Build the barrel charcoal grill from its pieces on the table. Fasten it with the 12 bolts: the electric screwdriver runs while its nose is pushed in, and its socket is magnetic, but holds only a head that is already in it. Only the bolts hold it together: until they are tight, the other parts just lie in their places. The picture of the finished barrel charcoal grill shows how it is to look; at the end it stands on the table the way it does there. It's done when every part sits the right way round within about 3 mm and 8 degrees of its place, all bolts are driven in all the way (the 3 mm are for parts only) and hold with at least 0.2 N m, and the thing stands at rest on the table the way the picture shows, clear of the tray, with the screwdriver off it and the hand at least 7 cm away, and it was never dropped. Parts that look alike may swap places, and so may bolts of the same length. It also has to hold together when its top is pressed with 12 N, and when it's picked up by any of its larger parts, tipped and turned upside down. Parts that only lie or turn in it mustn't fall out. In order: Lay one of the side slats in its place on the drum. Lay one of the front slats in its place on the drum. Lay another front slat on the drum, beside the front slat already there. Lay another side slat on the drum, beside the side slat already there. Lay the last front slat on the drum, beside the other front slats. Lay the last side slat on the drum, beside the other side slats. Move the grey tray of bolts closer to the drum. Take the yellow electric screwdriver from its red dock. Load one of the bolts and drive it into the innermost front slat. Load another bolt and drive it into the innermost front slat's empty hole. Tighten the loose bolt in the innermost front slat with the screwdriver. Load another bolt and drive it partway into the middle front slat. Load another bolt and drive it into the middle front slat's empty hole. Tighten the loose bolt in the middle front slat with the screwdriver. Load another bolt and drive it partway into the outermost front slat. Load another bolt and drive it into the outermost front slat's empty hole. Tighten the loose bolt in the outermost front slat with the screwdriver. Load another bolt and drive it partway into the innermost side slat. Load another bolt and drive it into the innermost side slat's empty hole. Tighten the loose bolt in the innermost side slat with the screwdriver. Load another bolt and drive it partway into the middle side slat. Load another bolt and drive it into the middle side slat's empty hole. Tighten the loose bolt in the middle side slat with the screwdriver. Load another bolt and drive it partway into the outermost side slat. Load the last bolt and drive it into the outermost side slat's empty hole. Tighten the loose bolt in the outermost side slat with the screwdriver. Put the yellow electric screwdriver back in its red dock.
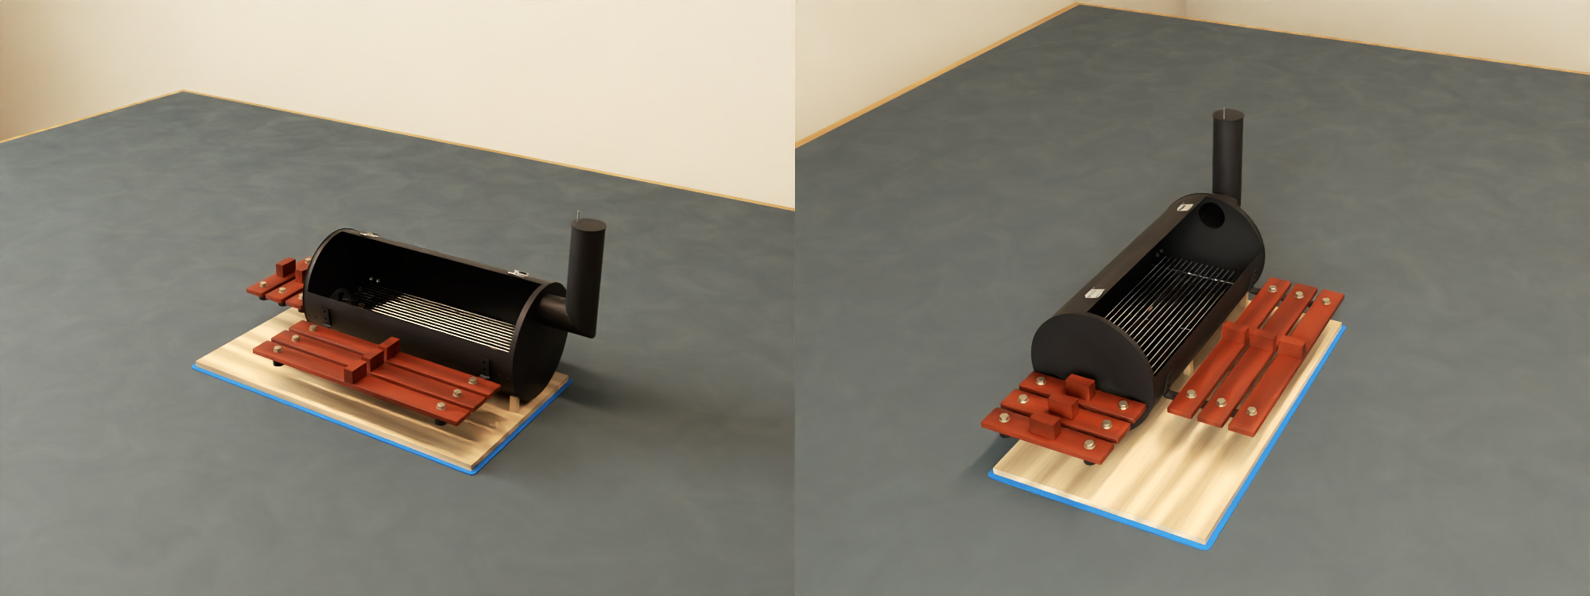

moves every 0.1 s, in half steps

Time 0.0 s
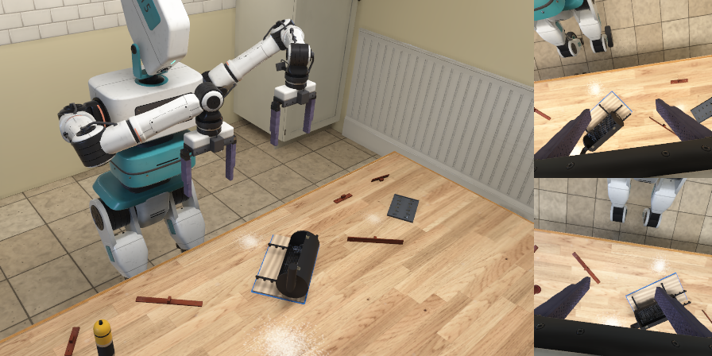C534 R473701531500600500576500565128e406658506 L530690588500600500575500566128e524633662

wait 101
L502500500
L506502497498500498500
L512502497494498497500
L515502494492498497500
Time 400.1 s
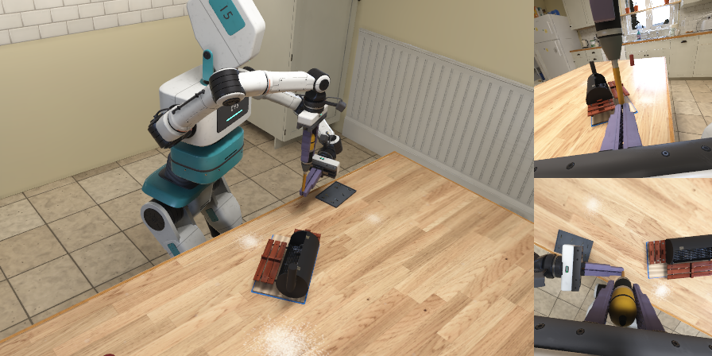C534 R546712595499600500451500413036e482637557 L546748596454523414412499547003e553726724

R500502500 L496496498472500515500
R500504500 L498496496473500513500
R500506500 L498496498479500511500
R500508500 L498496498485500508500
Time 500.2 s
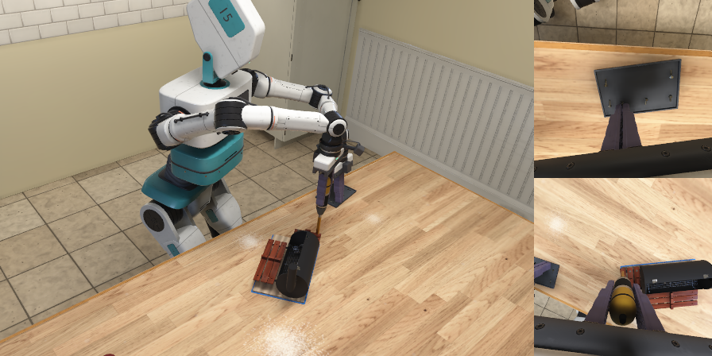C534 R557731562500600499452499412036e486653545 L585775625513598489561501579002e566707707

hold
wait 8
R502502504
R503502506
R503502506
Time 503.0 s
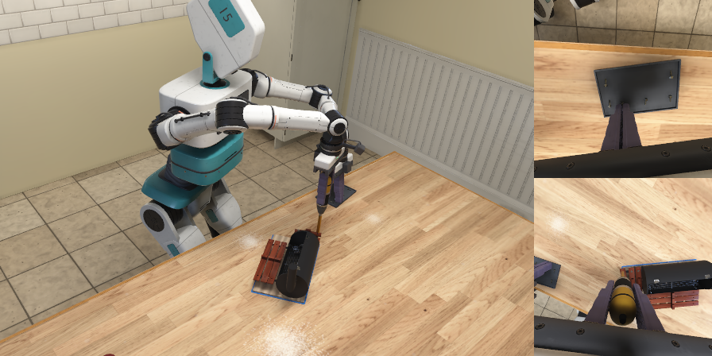C534 R558730563500600499452499412036e487654546 L585775625514598489561501579002e566707707

R499502494
hold
hold
hold
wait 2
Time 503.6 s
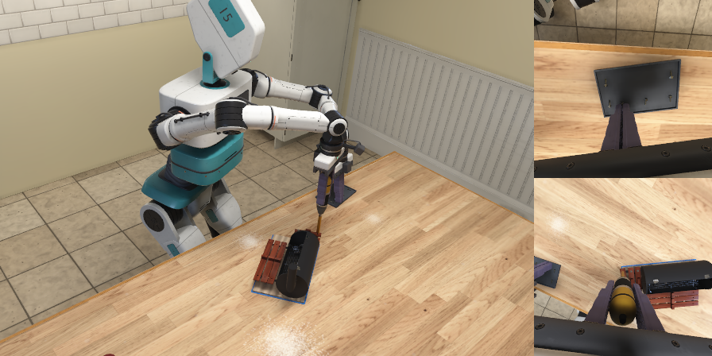C534 R558730563500600500452500412036e486654545 L585775625514598489561500579002e566707707

R502494498
R500480498
R494476503
R487480510
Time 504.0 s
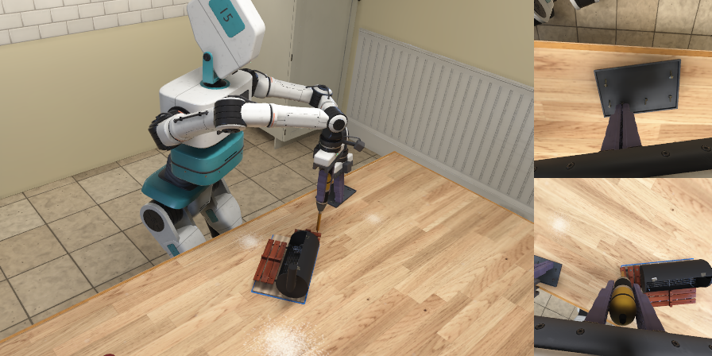C534 R557727563500600499452499412036e485652545 L585775625513598489561500579002e566707707

R487490508
hold
hold
hold
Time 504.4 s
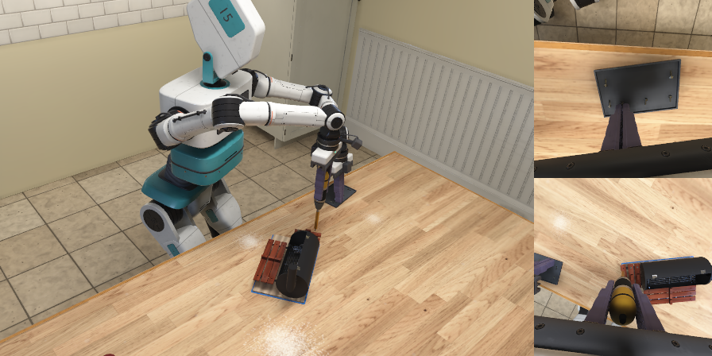C534 R556726564500600499452499412036e484651545 L585775625513598489561500579002e566707707

hold
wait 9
R502498500
R510502499
R514508498
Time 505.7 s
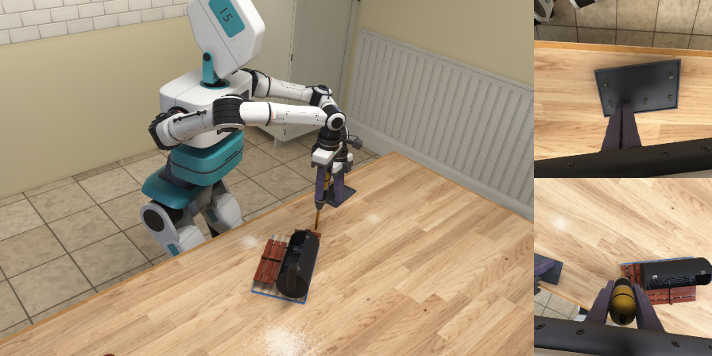C534 R556727563500600499452499412036e485652545 L585775625514598489561500579002e566707707

R510510497
R504508498
hold
R500500500
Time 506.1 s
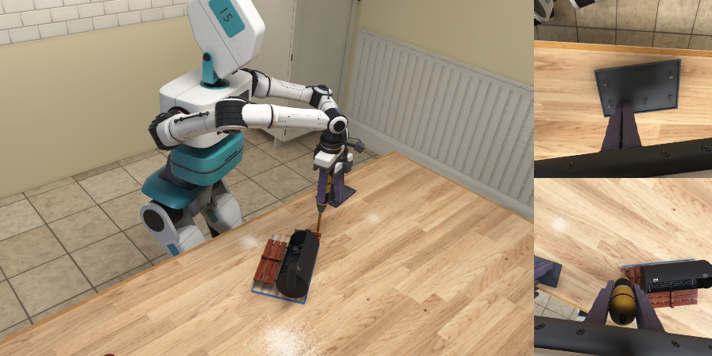C534 R558729563500600499452499412036e486653545 L585775625513598489561500579002e566707707

hold
hold
hold
R500498498
R502498496
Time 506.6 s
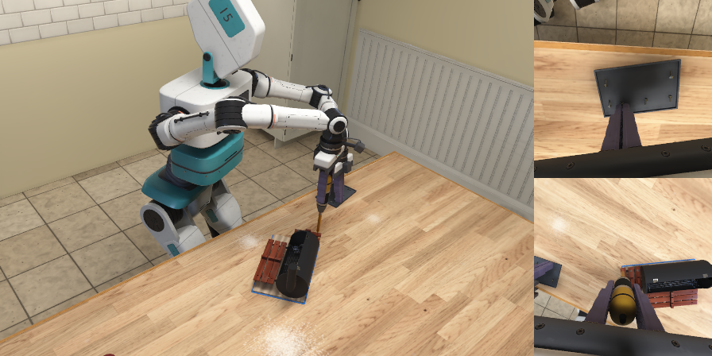C534 R558729563500600499452499412036e486653545 L585775625513598489561500579002e566707707

hold
hold
R500496500
hold
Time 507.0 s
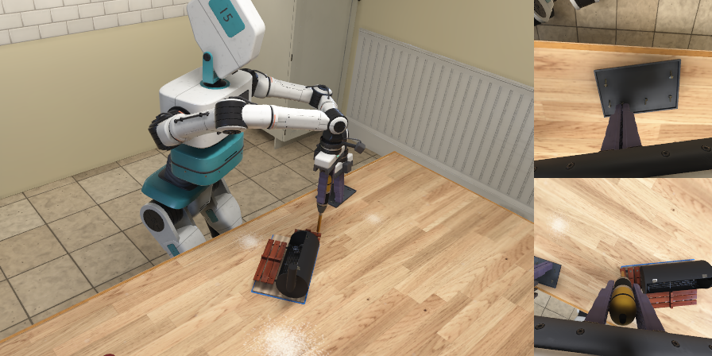C534 R558729562500600499452499412036e486653545 L585775625513598489561500579002e566707707

hold
hold
R500502502
R500506502
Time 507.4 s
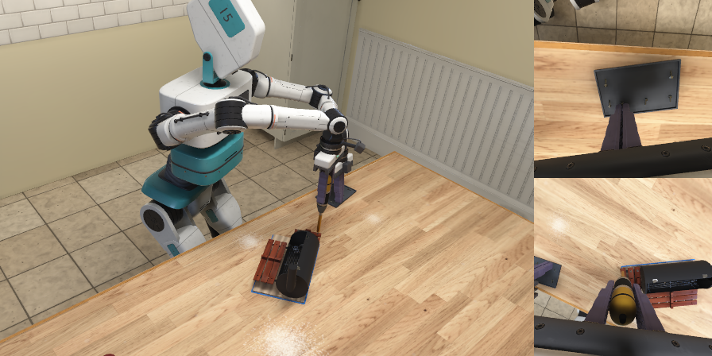C534 R558729563500600499452499412036e486653545 L585775625513598489561500579002e566707707

hold
hold
hold
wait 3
R502500500
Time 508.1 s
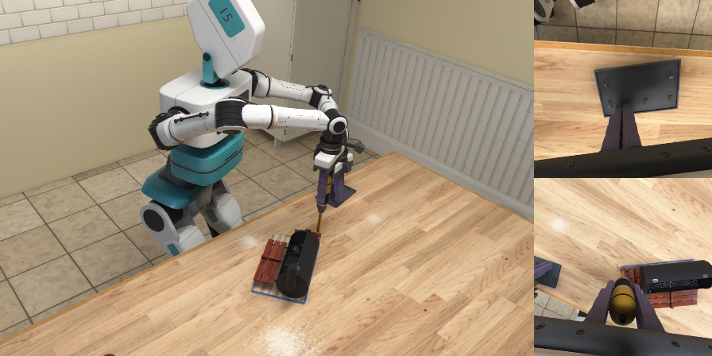C534 R558729563500600499452499412036e486653545 L585775625514598489561500579002e566707707

R502498500
R500496500
R500498498
R500500498
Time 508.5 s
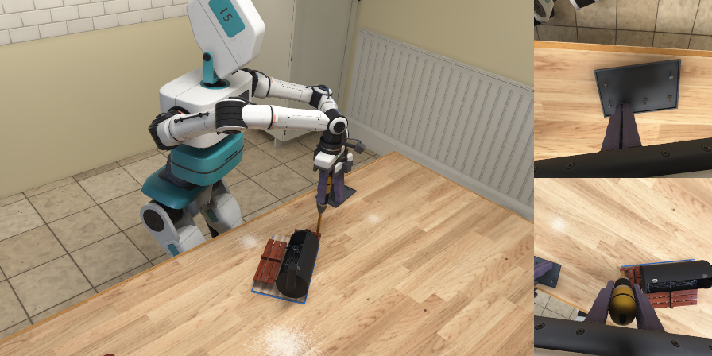C534 R558729562500600499452499412036e486653545 L585775625513598489561500579002e566707707

R500502498
hold
hold
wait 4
R500500498
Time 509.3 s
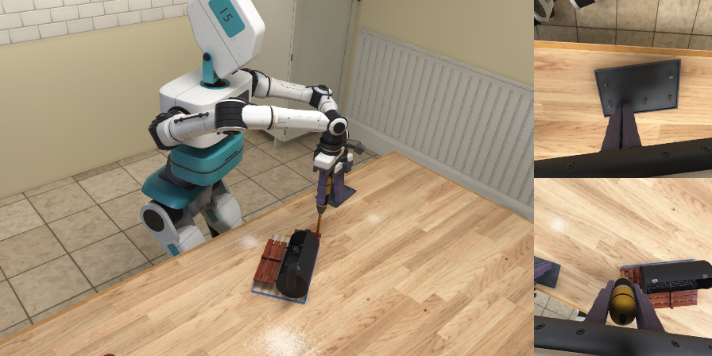C534 R558730562500600499452499412036e486653545 L585775625513598489561500579002e566707707

hold
R502500498
R502502500
R500504500
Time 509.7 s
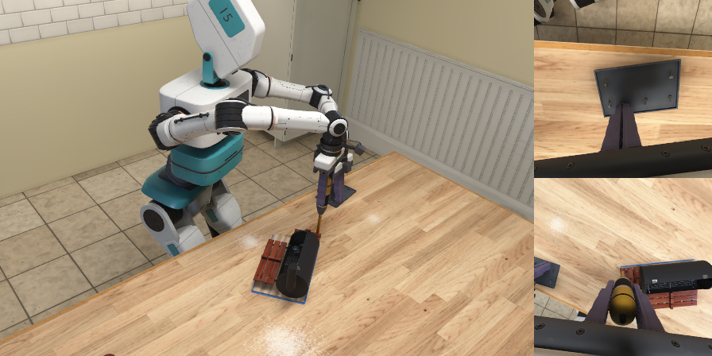C534 R558730562500600499452499412036e486654545 L585775625513598489561500579002e566707707

R500504500
hold
hold
hold
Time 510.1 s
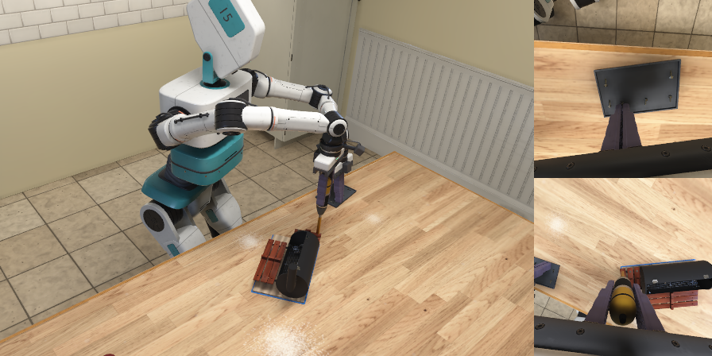C534 R558730562500600499452499412036e486654545 L585775625514598489561500579002e566707707

hold
hold
R500502502
R503504506
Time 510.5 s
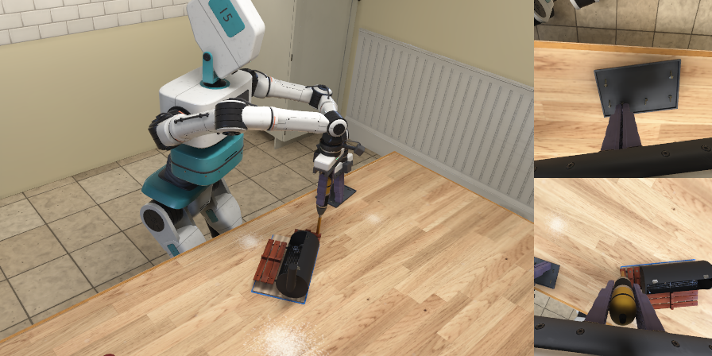C534 R558730562500600499452499412036e486654545 L585775625514598489561500579002e566707707

R503504508
hold
R500504502
R498504498
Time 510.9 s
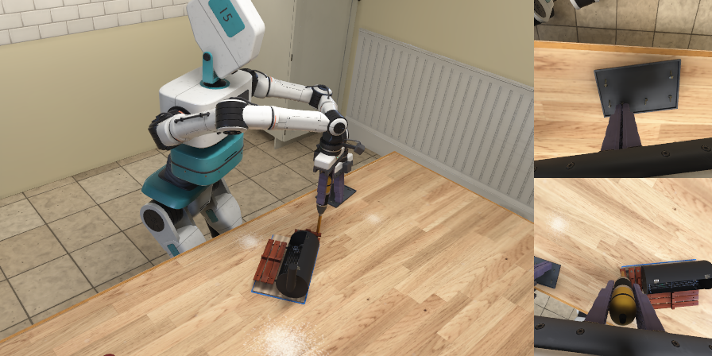C534 R558730563500600499452499412036e486654545 L585775625514598489561501579002e566707707

R498504496
R497504492
R499504490
hold
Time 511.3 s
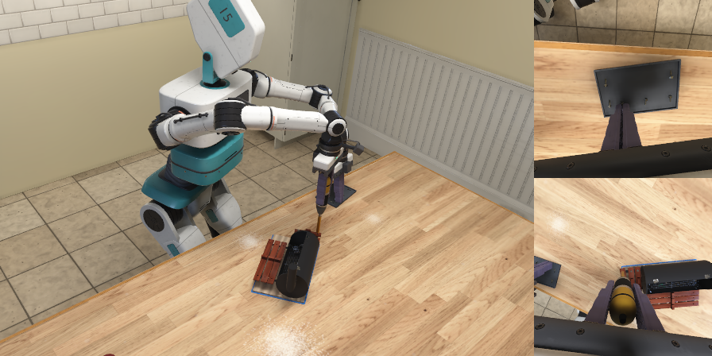C534 R557730562500600500452500412036e485654544 L585775625514598489561501579002e566707707

R501506494
hold
R503506496
R504504500
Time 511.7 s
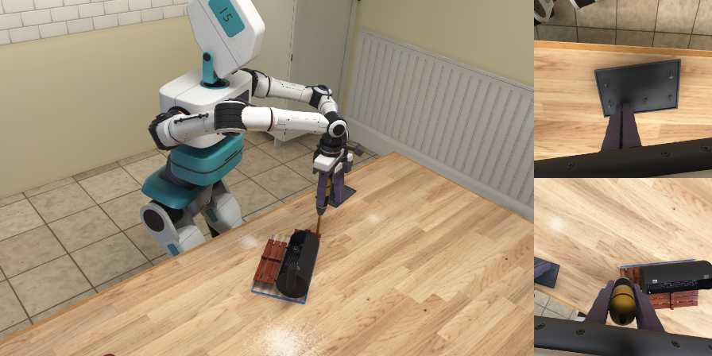C534 R558731562500600500452500412036e486654544 L585775625514598489561500579002e566707707

R504504503
R503504508
R503504508
R500504504
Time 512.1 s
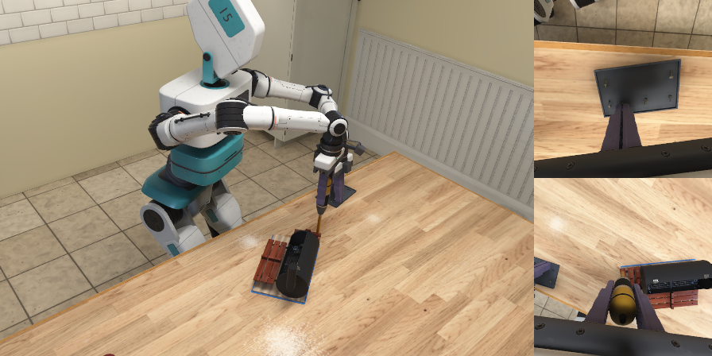C534 R558731563499600499452499412036e487654546 L585775625514598489561500579002e566707707

R500504500
R498502496
R500502496
Re500496502
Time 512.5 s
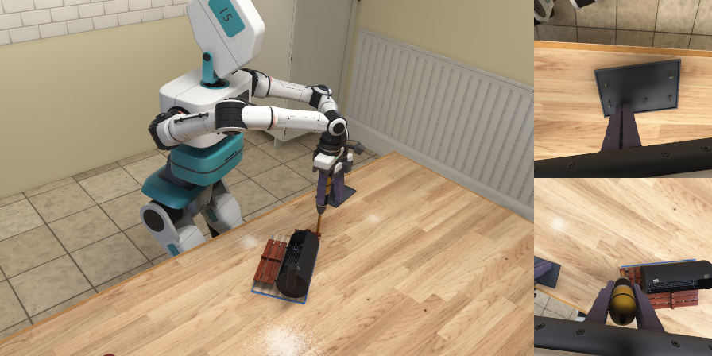C534 R558730563500600499452499412036e486654545 L585775625514598489561500579002e566707707

hold
hold
hold
R500502498
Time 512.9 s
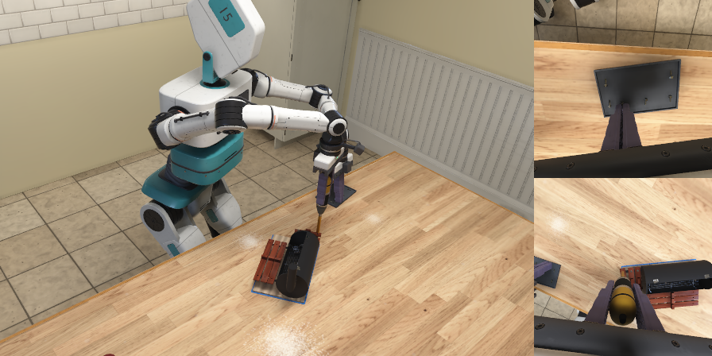C534 R558730563500600499452500412036e486653545 L585775625514598489561500579002e566707707

R500490498
R500478498
R495476505
R487482508
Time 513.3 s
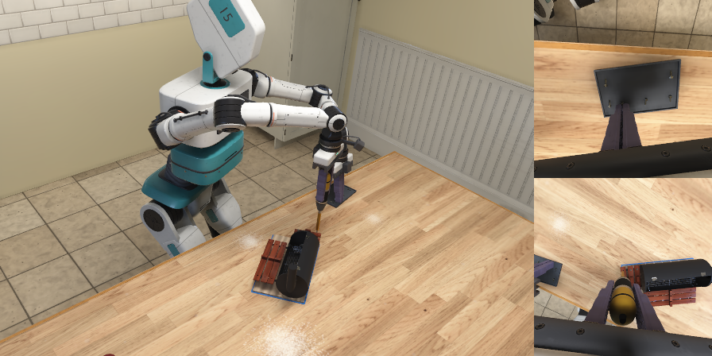C534 R557727563500600499452499412036e485652545 L585775625513598489561500579002e566707707

R491490505
hold
hold
hold
hold
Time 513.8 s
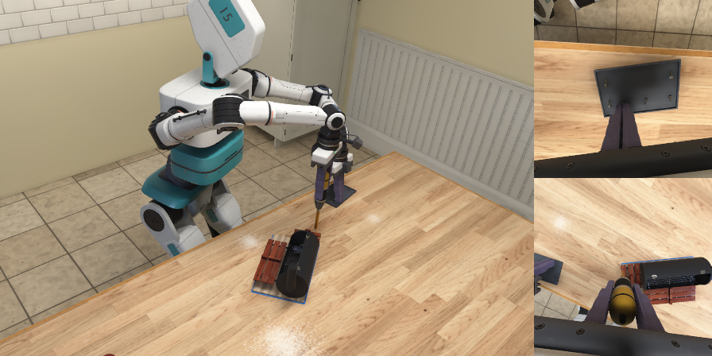C534 R556726564500600499452499412036e484651545 L585775625513598489561500579002e566707707

hold
hold
hold
hold
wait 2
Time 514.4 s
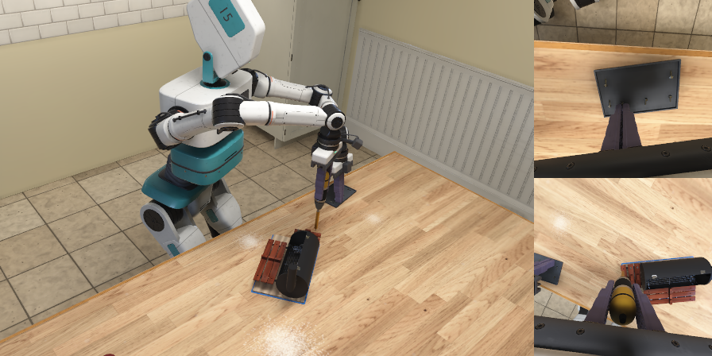C534 R556726564500600499452499412036e484651545 L585775625513598489561500579002e566707707

hold
hold
hold
R504500500
R508504497
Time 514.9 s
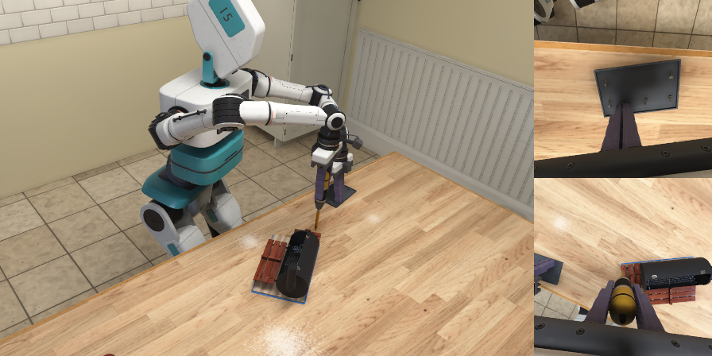C534 R556726563500600499452499412036e484651545 L585775625513598489561500579002e566707707

R509508495
R507508495
R504508498
hold
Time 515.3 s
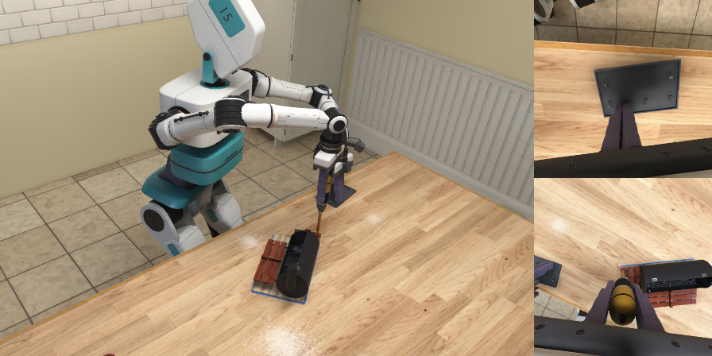C534 R558728562500600499452499412036e486653545 L585775625513598489561500579002e566707707

hold
hold
hold
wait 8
R500500500
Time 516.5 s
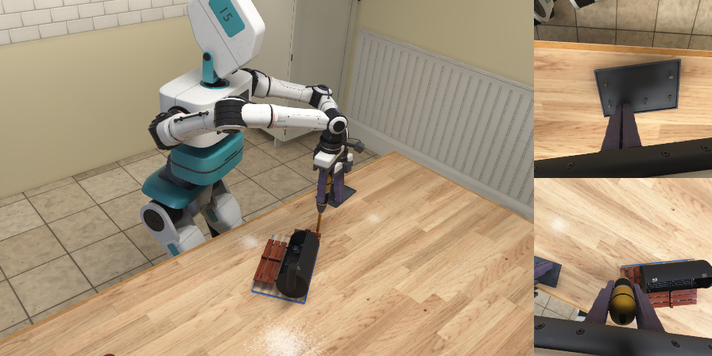C534 R558729563500600499452499412036e486653545 L585775625513598489561500579002e566707707

R500504500
R500506500
hold
hold
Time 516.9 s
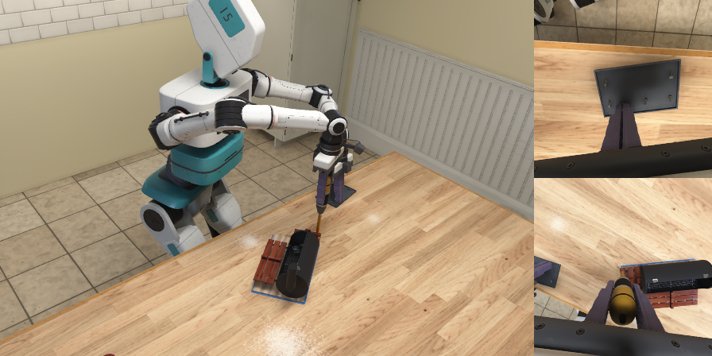C534 R557730563500600499452499412036e486653545 L585775625513598489561500579002e566707707

hold
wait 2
R502498498
hold
R500500498
